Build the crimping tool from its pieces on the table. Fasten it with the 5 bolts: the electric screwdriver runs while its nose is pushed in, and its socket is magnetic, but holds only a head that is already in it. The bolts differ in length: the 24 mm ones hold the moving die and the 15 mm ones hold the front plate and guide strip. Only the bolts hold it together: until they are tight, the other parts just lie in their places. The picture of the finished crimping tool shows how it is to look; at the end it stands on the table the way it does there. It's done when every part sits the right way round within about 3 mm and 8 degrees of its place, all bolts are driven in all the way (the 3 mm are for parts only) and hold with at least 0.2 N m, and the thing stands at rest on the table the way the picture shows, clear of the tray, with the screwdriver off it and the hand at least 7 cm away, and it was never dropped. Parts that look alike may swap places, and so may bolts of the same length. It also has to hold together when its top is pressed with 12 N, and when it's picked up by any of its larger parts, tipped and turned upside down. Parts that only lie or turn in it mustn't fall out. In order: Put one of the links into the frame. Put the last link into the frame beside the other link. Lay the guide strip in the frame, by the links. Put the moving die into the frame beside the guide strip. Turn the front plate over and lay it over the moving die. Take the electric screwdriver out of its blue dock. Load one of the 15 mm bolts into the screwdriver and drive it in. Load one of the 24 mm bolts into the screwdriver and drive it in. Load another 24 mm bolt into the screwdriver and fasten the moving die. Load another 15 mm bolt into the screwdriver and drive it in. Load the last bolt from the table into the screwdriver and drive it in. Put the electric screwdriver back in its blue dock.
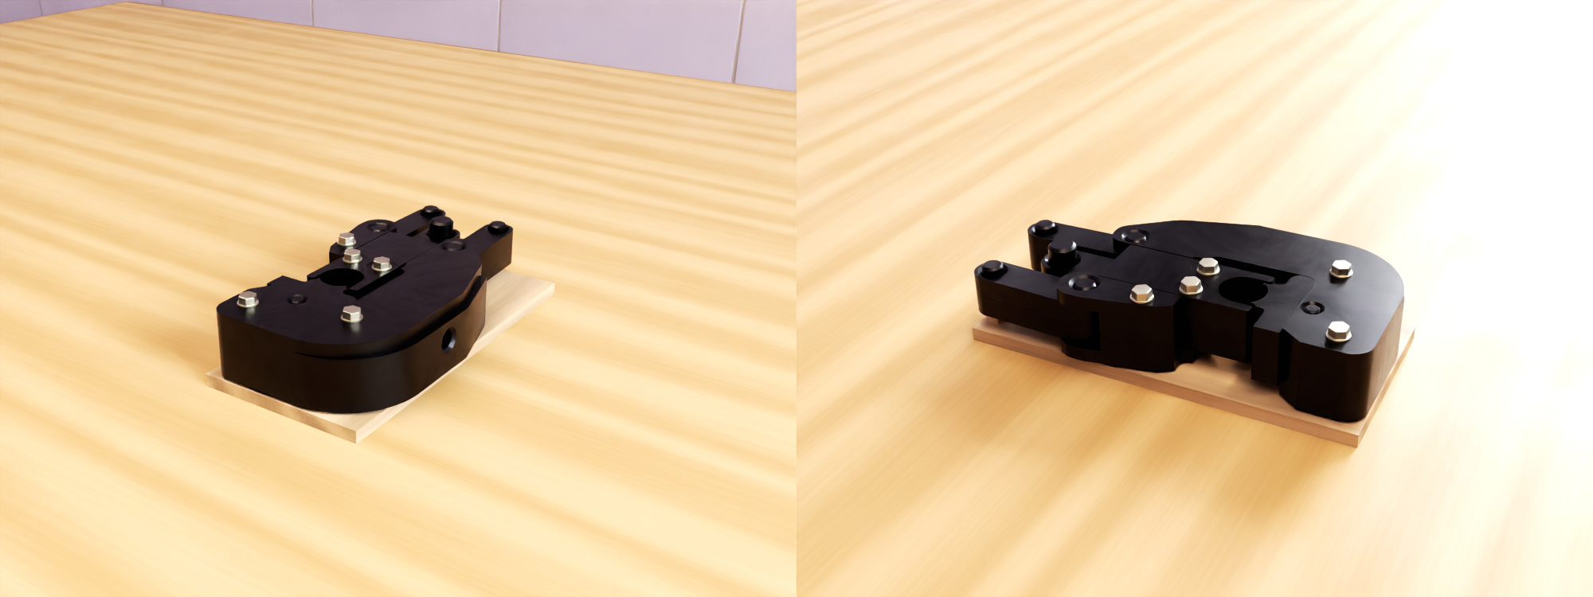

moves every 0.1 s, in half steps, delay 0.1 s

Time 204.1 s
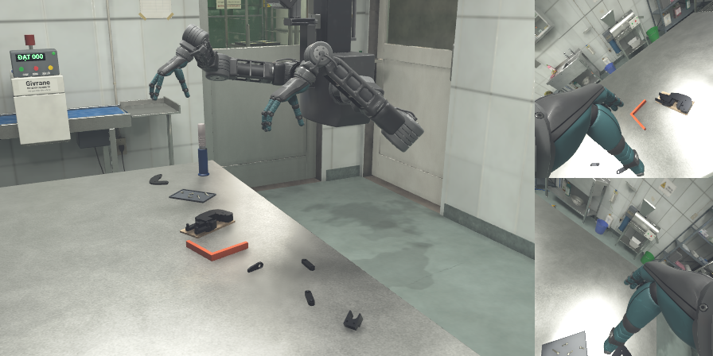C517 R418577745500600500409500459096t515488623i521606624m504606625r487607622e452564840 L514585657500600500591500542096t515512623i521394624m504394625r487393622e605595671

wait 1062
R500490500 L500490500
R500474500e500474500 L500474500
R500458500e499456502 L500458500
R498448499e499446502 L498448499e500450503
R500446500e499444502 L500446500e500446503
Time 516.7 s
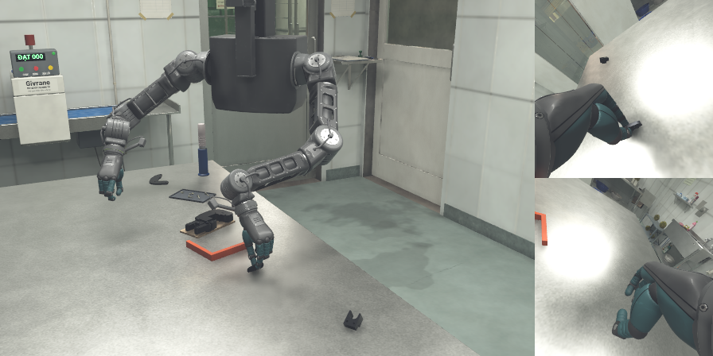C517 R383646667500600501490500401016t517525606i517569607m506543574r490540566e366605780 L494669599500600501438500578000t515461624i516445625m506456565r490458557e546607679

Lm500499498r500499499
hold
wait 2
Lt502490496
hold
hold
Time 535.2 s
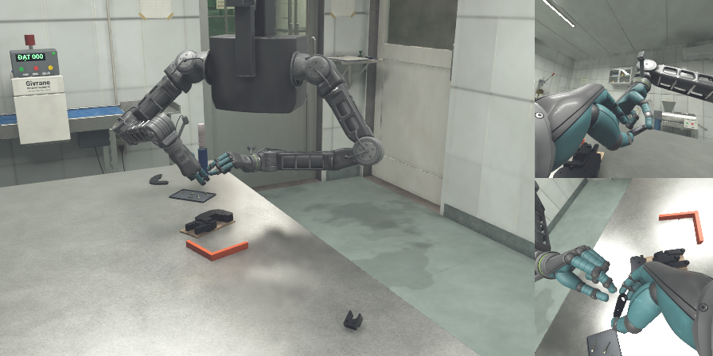C517 R445639710524565572551555434043t516518624i524577625m506573625r490543556e374611767 L456636712411542484517565574009t515470624i515436625m507457573r490459566e588621712

L532484506e527478494
L514490505
L504496501
hold
hold
hold
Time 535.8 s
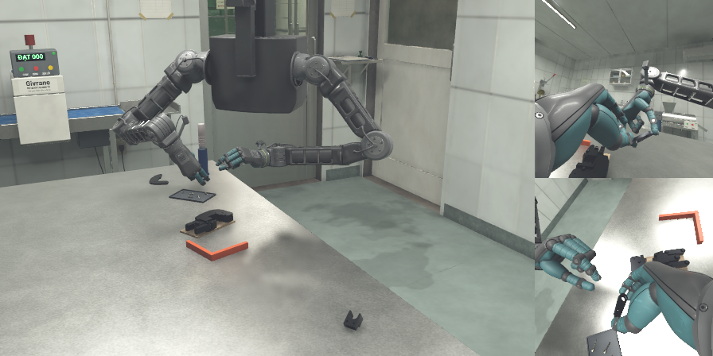C517 R445639710524565572551555434043t516518624i524577625m506573625r490543556e374611767 L462633714410541484517565574009t515470624i515436625m507457574r490459566e594616712

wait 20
Rt500510498
hold
hold
hold
hold
Rt501510499
hold
hold
hold
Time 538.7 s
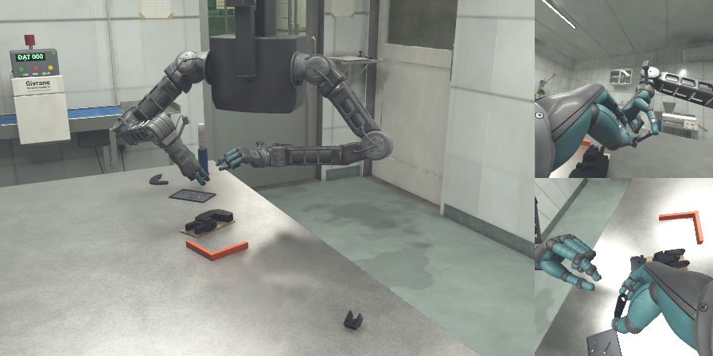C517 R445639710524565572551555434043t515518624i524577625m506573625r490543556e374611767 L462633714410541484517565574009t515470624i515436625m507457574r490459566e594616712

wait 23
R501500496499502502500
R505504488495508506500
R508508478489516509500t502510498
R509510471485522514500
R509512465486524517500
R510512461484526518500t501510499
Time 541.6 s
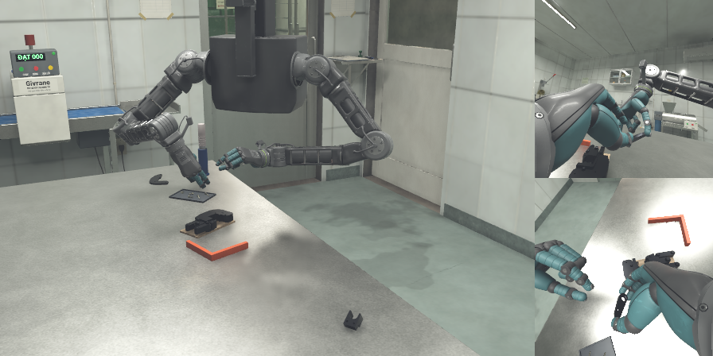C517 R446640706526571565540553425042t516518624i524577625m506573625r490543556e375612767 L462633714410541484517565574009t515470624i515436625m507457574r490459566e594616712

R510512461483528520500
R512512462481528518500
R510512464481528518500
R510512464481528518500
R513514461481526518500
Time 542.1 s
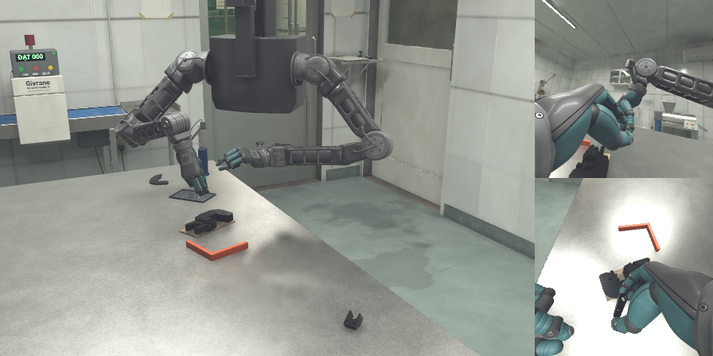C517 R449644695527585546509545411043t516518624i524577625m506573625r490543556e377613764 L462633714410541484517565574009t515470624i515436625m507457574r490459566e594616712

R513516461483526520500
R513514461483528520500t500510498
R513514461483528520500
R513514461481528518500
R513512464481526518500t500510499
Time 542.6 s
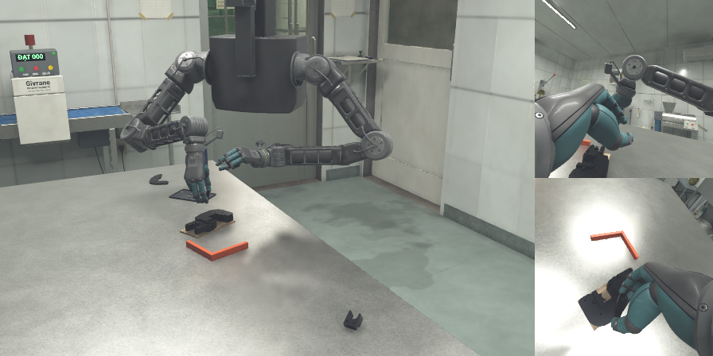C517 R452649683519595525479529407042t516518624i524577625m506573625r490543556e385616757 L462633714410541484517565574009t515470624i515436625m507457574r490459566e594616712

R513514464483526520500
R512516462484528518500
R511518460483528517500
R513524458483526517500
R509532465487520515500
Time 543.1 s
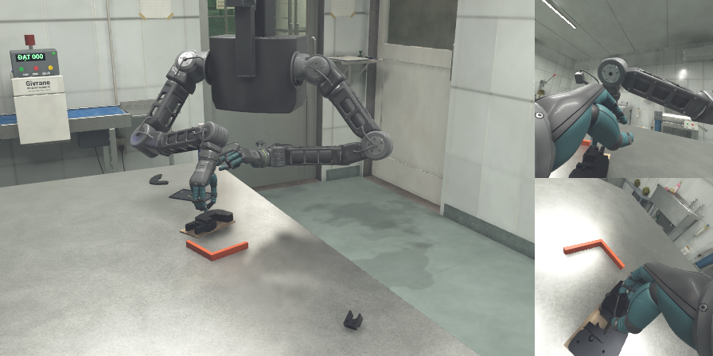C517 R455653672507600505452508413042t515518624i524577625m506573625r490543556e395620750 L462633714410541484517565574009t515470624i515436625m507457574r490459566e594616712

R504538480492510509500
R499532492496504505500e504502498
R497516500
R497504500500500500500
hold
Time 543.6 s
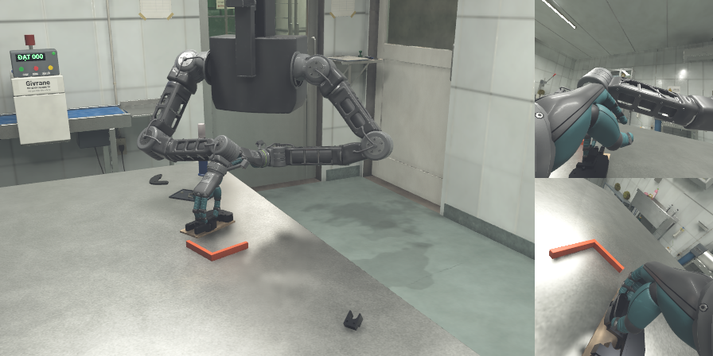C517 R455661666499600498443498418042t515518624i524577625m506573625r490543556e401621747 L462633714410541484517565574009t515470624i515436625m507457574r490459566e594616712

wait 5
Rm501497499
hold
hold
hold
hold
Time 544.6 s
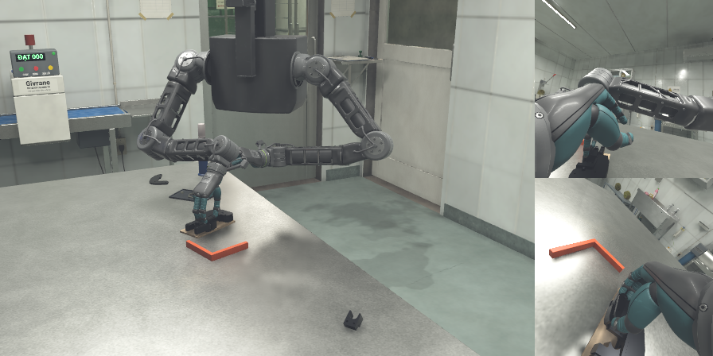C517 R455661666499600498443498418043t515518624i524577625m506574625r490543556e400621747 L462633714410541484517565574009t515470624i515436625m507457574r490459566e594616712

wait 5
Rt501510498
hold
hold
Rt501510499
hold
hold
hold
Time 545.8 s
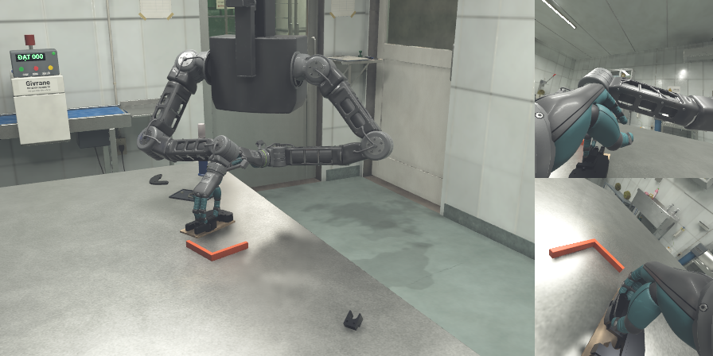C517 R455661666499600498443498418043t515518624i524577625m506574625r490543556e400621747 L462633714410541484517565574009t515470624i515436625m507457574r490459566e594616712

hold
Rt502510499
hold
hold
hold
Rt500510498
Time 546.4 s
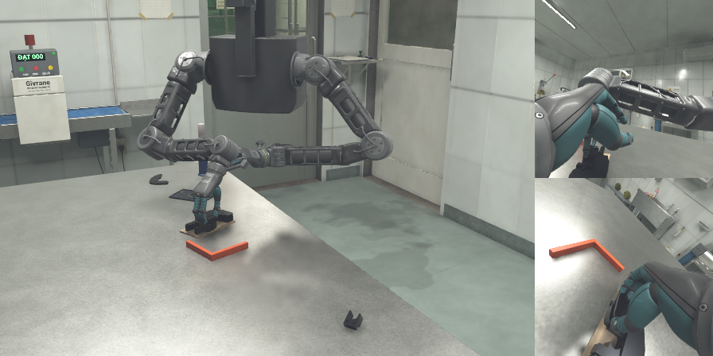C517 R455661666499600498443498418043t516518624i524577625m506574625r490543556e400621747 L462633714410541484517565574009t515470624i515436625m507457574r490459566e594616712

hold
hold
Rm500497500
hold
hold
Rm500496499
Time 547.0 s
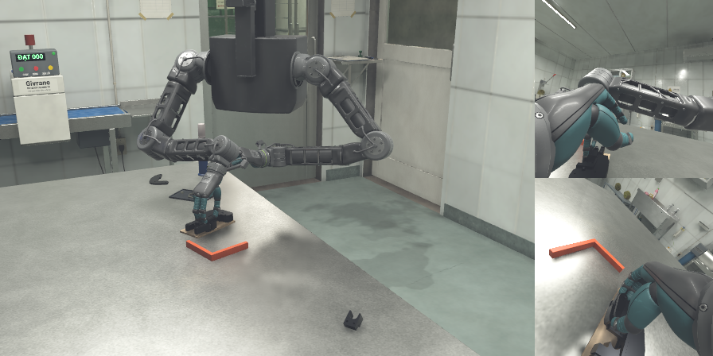C517 R455661666499600498443498418043t516518624i524577625m506574626r490543556e400621747 L462633714410541484517565574009t515470624i515436625m507457574r490459566e594616712

hold
hold
hold
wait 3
Rt500510499
hold
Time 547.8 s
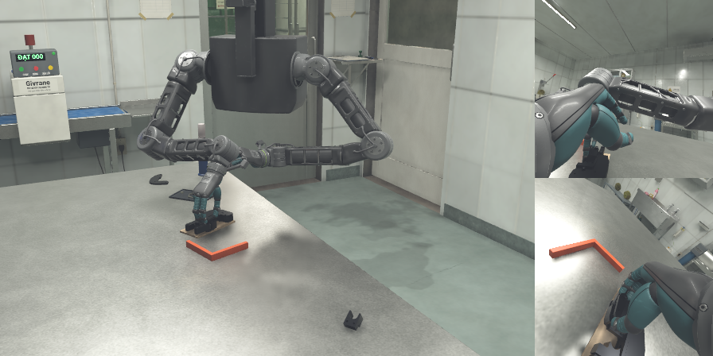C517 R455661666499600498443498418042t516518624i524577625m506574625r490543556e400621747 L462633714410541484517565574009t515470624i515436625m507457574r490459566e594616712

hold
hold
hold
hold
hold
hold
hold
hold
hold
hold
hold
hold
hold
hold
hold
hold
hold
hold
Rt501510499
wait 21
R501500498e489486488
Re482476479
